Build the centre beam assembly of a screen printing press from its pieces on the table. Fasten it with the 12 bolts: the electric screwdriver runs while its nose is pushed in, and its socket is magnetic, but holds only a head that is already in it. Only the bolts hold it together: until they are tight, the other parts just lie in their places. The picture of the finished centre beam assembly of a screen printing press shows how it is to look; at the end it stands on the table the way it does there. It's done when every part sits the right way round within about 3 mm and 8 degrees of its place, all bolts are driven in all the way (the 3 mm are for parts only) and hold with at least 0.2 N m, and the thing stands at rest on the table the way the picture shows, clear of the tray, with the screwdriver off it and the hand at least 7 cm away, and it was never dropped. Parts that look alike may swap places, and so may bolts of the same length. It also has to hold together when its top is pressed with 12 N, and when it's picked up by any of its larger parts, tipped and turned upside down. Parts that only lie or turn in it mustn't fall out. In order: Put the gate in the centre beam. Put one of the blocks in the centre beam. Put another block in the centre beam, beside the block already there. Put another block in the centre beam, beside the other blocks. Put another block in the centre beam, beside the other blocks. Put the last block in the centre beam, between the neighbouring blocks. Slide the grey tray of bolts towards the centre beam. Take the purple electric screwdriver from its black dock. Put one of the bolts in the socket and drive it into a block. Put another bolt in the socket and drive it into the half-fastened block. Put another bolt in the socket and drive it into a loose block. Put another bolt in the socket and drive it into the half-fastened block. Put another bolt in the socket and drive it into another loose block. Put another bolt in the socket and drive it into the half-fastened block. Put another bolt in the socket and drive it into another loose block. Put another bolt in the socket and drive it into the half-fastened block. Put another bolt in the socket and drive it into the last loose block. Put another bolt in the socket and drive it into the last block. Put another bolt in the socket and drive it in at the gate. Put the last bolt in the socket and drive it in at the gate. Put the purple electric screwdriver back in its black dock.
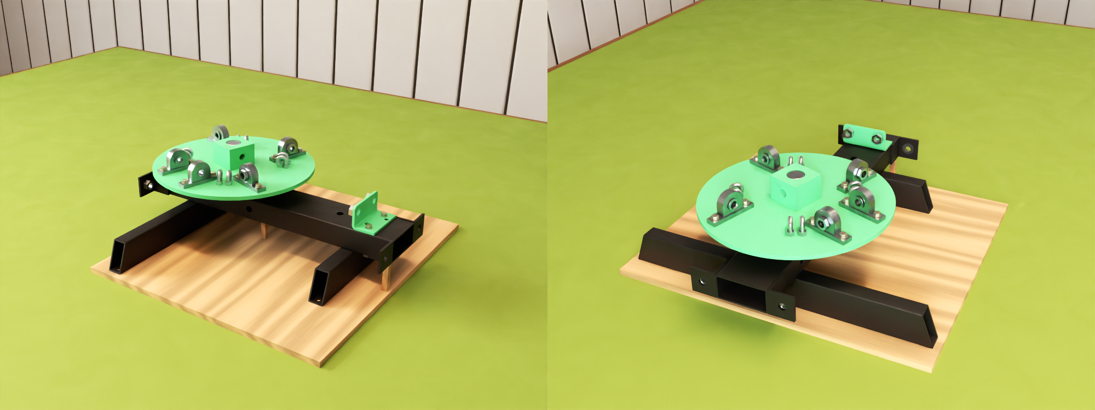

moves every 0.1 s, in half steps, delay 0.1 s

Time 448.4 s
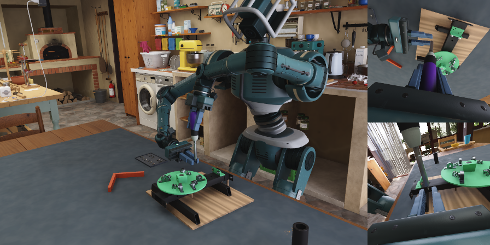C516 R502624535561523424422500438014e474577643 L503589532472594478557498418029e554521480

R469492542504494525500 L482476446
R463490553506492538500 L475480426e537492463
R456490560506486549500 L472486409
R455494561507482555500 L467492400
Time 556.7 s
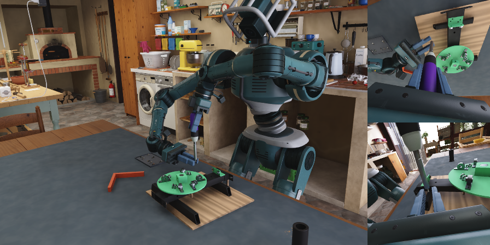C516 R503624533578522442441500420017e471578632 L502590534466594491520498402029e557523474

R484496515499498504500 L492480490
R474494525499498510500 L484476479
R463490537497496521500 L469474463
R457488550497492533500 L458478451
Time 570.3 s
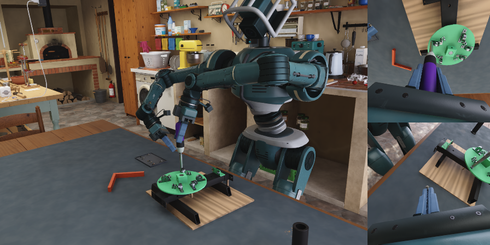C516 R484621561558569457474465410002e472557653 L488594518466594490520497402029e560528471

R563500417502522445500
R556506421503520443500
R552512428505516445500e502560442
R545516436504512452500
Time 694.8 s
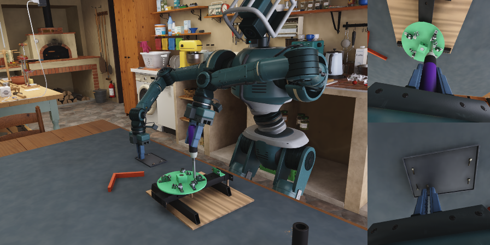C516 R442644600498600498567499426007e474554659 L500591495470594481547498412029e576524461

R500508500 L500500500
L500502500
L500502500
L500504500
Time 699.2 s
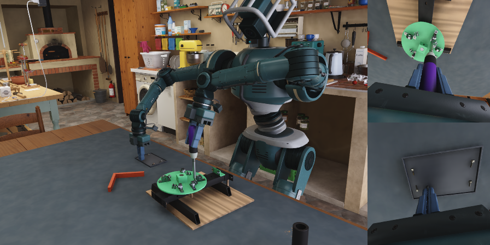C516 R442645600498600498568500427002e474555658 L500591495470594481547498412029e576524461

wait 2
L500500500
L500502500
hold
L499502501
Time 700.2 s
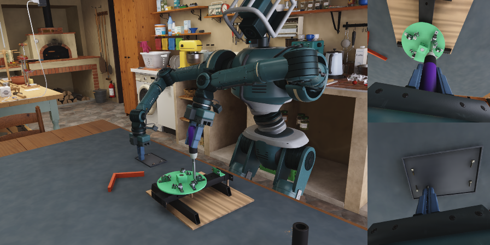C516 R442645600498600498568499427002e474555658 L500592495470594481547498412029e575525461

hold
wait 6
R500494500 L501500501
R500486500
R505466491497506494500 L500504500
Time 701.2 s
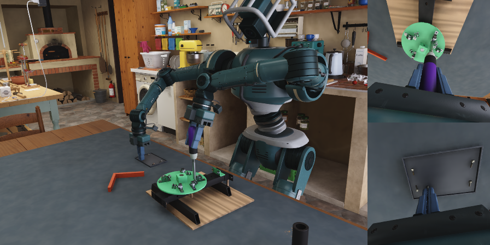C516 R442645600498600498568500427002e474555658 L500592495470594481547498412029e575525461

R516448482492514488500 L500506500
R530434468488524478500 L500508500
R545430454484534470500 L500510500
R555434442484540464500 L501514499
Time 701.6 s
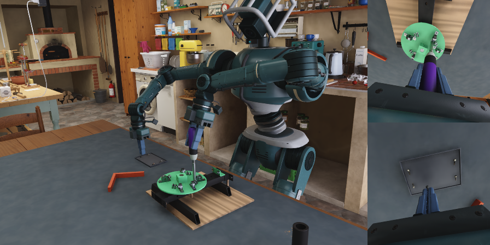C516 R445635596506600492560490421002e475552660 L500593495470593481547498412029e575525461

R561442434484540458500 L501516499
R567460426487540455500 L500518500
R573480423488540454500 L500518500
R577492419491540451500
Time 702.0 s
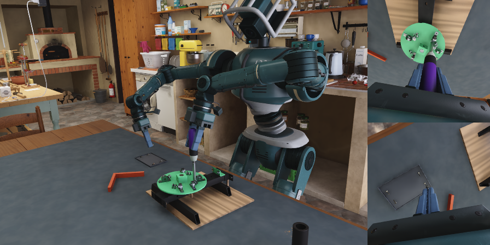C516 R457623583529593477529468410002e475552659 L500594495470593481547498412029e575526461

R573494417494538451500 L501518499
R576494417495534449500
R577494419496532448500e487524467
R577492419499530448500
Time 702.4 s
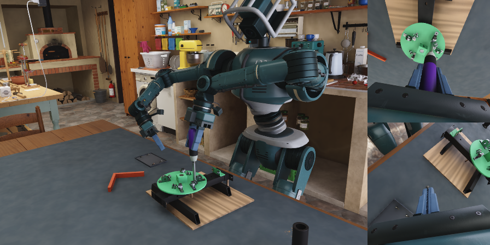C516 R472621566551577461491460409002e472557654 L500594495470593481547498412029e575526461

R578492417502528445500
R577496419503524443500
R573500420504522442500
R567506426506520443500
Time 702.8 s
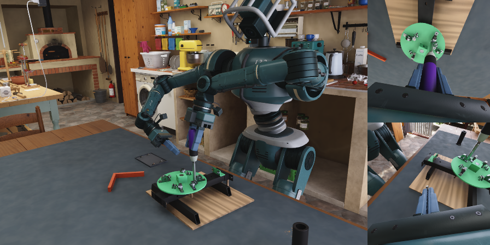C516 R488620549568553450459472413002e470564645 L500594495470593481548498412029e575526461

R564512433508516447500e505554450
R551514447507512457500
R537512463504508469500
R519508479501504482500
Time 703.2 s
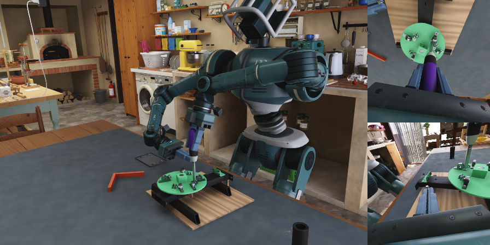C516 R501623536578528444442495418002e471576634 L500595495470593481548498412029e575526461

hold
hold
hold
hold
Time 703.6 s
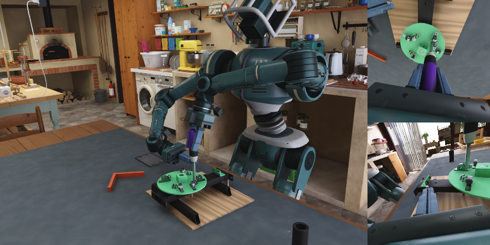C516 R504624533579522442441500419002e472579632 L500595495470593481548498412029e575526461

hold
hold
hold
hold
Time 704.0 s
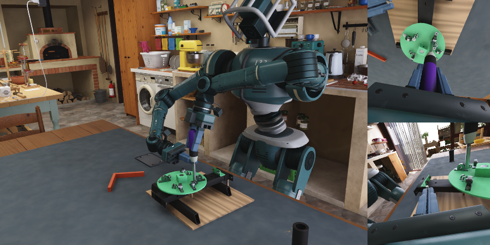C516 R504624533579522442441500419002e472579632 L500595495470593481548498412029e575526461

hold
hold
hold
hold
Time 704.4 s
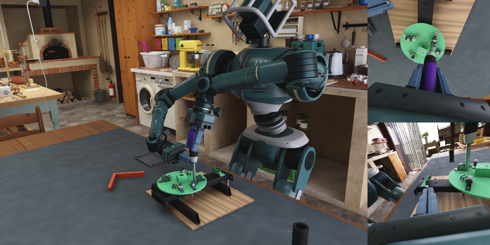C516 R504624533579522442441500419002e472579632 L500595495470593481548498412029e575526461

hold
hold
L500510500500502500500
hold
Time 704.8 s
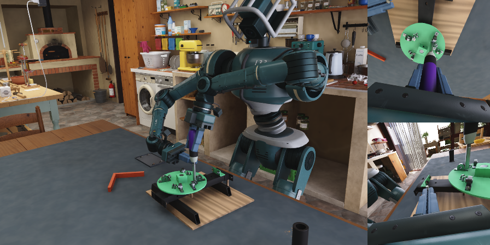C516 R503624533579522442441500419002e472579632 L500595495470593481548498412029e575526461

hold
L500508500
L500506500
L500500500
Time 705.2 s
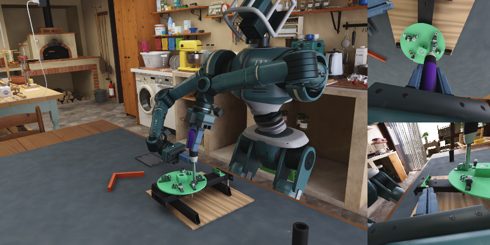C516 R503624533579522442441500419002e472579632 L500595495470593481547498412029e575526461

L499492501
L499482501
L500470500
L501468501
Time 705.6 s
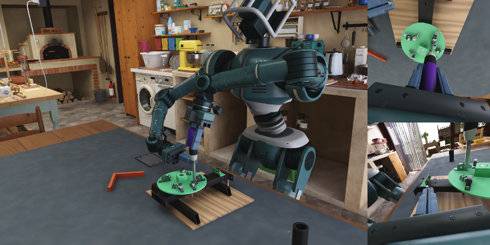C516 R503624533579522442441500419002e472579632 L500593496470593481547498412029e575526461

L503478500
L500488500
hold
hold
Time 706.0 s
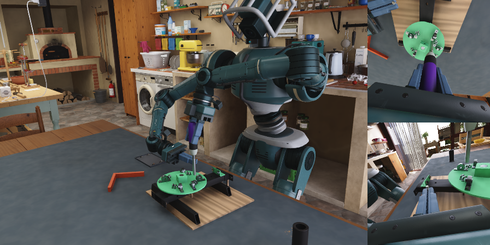C516 R503624533579522442441500419002e472579632 L500589495470593481547498412029e576523461

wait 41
L501494501
L500486503
L501478514500502500500
L501472528500506500500
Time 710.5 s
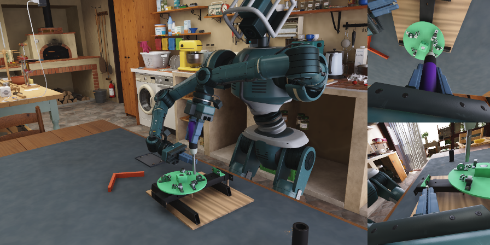C516 R503624533579522442441500419002e472579632 L500588496470593481547498412029e576523461

L502470551500510500500
L504474569500512500500
L504482588500516500500e463478531
L503486598500518500500
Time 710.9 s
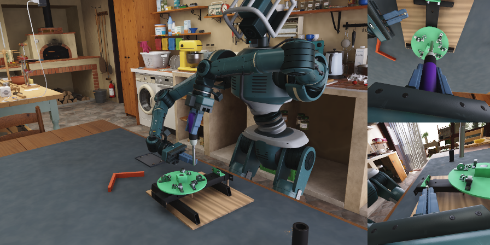C516 R503624533579522442441500419002e472579632 L501582505469593483542498409029e573520464

L504494599500518500500
L505502592501516499500
L505510572501514499500
L505516554500510500500
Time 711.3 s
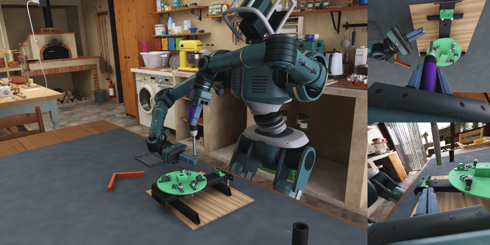C516 R503624533579522442441500419002e472579632 L501581525467594487530497405029e563517472

L503516532501506501500
L502514515
L500508506
hold
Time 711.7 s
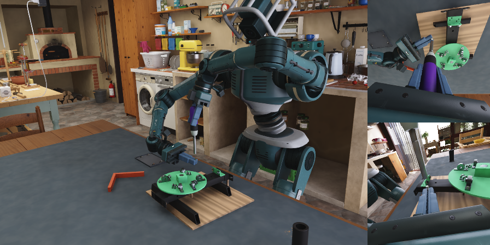C516 R503624533579522442441500419002e472579632 L502584533466594490525498403029e559518475

hold
hold
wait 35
L501502499
L501508499
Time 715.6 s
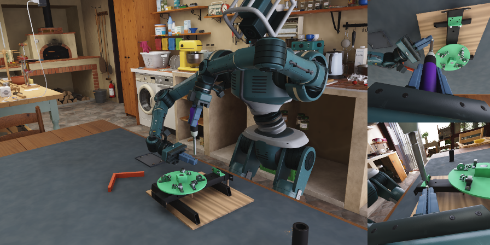C516 R503624533579522442441500419002e472579632 L502585533466594490525498403029e559518476

L501514499
L500516500
L500514500
L500508500
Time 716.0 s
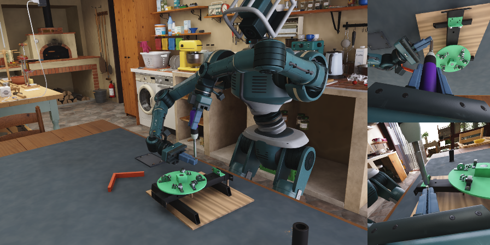C516 R503624533579522442441500419002e472579632 L502588533466594489525498403029e558519475

L500504500
L500502500
L500502500
L501502501
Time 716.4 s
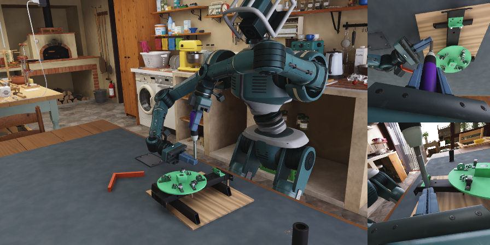C516 R503624533579522442441500419002e472579632 L502589533466594490525498403029e558520475

L501502501
L501504501
hold
hold
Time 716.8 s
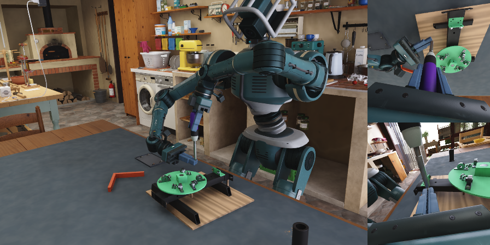C516 R503624533578523442441500419002e472579632 L502589533466593489525498403029e558520475

hold
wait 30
L500500500
L500498500
L500496500
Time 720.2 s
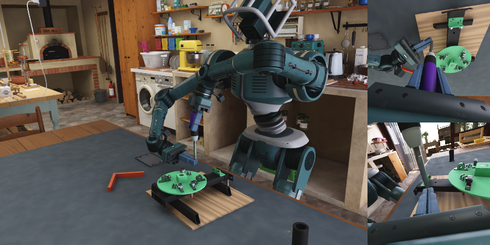C516 R503624533579522442441500419002e472579632 L502589533466594489525498403029e558520475

L500492500
hold
hold
L500500500
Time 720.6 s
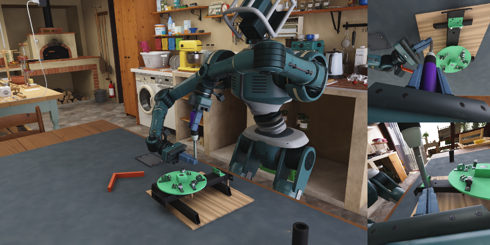C516 R503624533579522442441500419002e472579632 L502589533466594490525498403029e558520475

hold
L501502501
L501502501
L500504500
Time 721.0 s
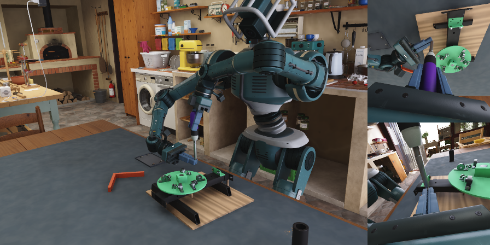C516 R503624533579522442441500419002e472579632 L502589533466594490525498403029e558520475

hold
L501502499
hold
hold
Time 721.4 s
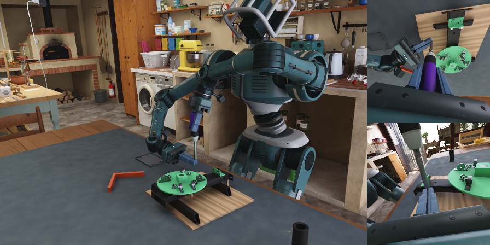C516 R503624533579522442441500419002e472579632 L502590533466594490525499403029e558521475

hold
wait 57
R500500500500500500515
hold
hold
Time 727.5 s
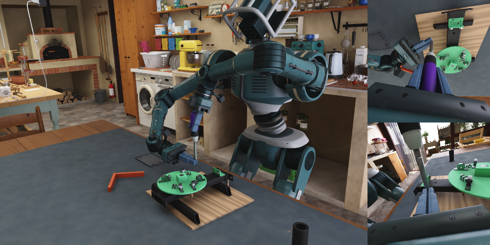C516 R503624533579522442441500419007e472579632 L502590533466594490525498403029e558521475

hold
R500500503 L499496501
R497500503 L499492501
R493498507500500500492 L501488499
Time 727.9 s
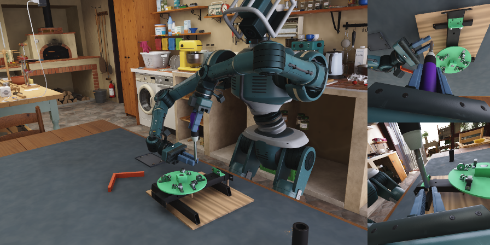C516 R503624533579522442441500419017e472579632 L502590533466594490525498403029e558521475

R485496516500500503500 L504482487
R477494525499498510500 L506476473
R466492534500496521500 L508474453
R461492543499492531500 L510478433e553490459
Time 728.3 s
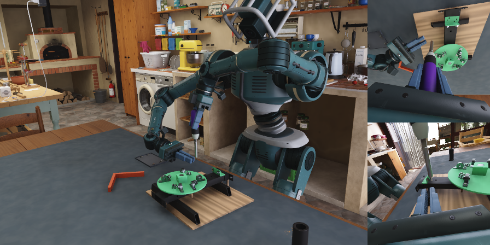C516 R500623537578526443442497419007e471577635 L503586529466594490525498403029e560519473

R460492553499490543500 L513486412
R461494557497486551500 L515492400
R460498558498482555500 L514502402
R457502559501480555500 L513512414
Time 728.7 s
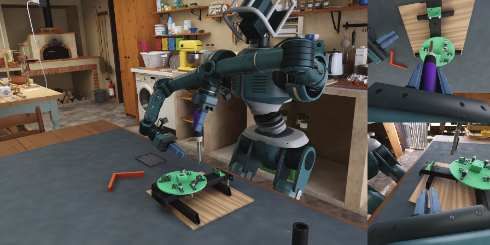C516 R491621548570549448453478415007e470567644 L506583511466594490525499403029e574519463

R456504560502478554500 L509518437
R456506563502474554500e506456532 L505520459
R455508564504470552500 L505518477
R453510563505470551500 L504514490
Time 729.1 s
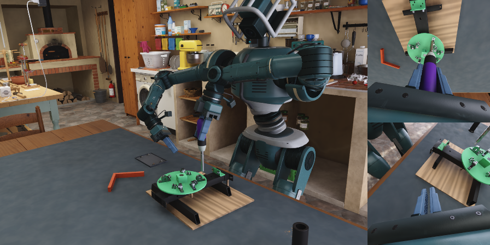C516 R483621561553575460480465408007e471558652 L507587498466594490525498403029e583523457

R455512561508468548500
R455514561511466548500
R456520560515466546500
R457526559516464545500
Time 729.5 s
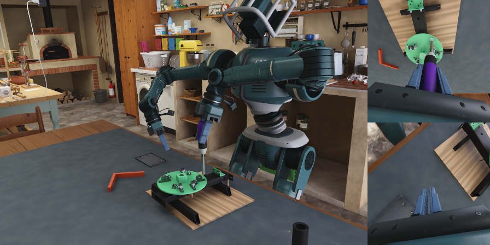C516 R474624574531592475514470406007e473553657 L508589498466594489525498403029e584524457

R460534556517464543500
R463540553519464539500
R468546544517470532500
R475548534514476523500
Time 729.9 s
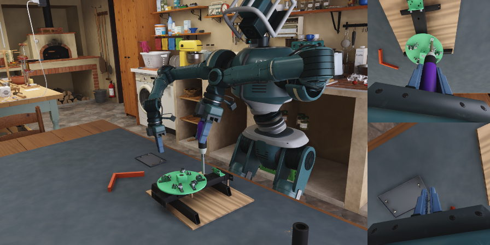C516 R466631585507599492544490411007e475552659 L508589498466594489525498403029e584524457

R483546522508486515500
R491538513506492508500 L500500500
R496528504
R499516501
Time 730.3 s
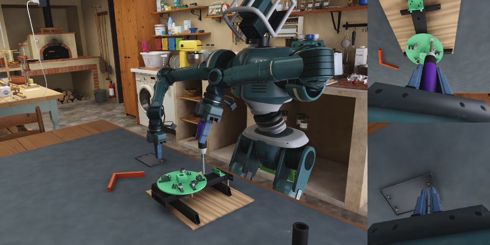C516 R463640589498600498553500415007e474554658 L508589498466594489525498403029e584524457

R500508500 L500498500
hold
hold
hold
hold
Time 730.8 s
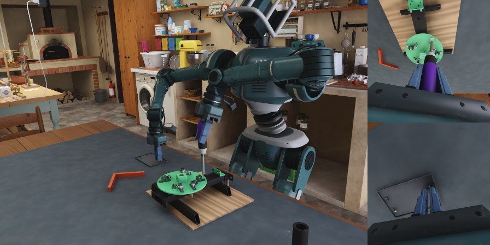C516 R463642589498600498553500415007e474555657 L508589498466594489525498403029e584524457

hold
hold
hold
hold
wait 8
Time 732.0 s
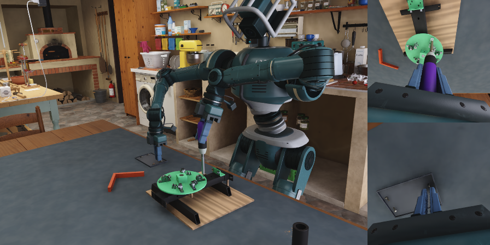C516 R463642589498600498553500415007e474555657 L508589498466594489525498403029e584524457

hold
hold
hold
hold
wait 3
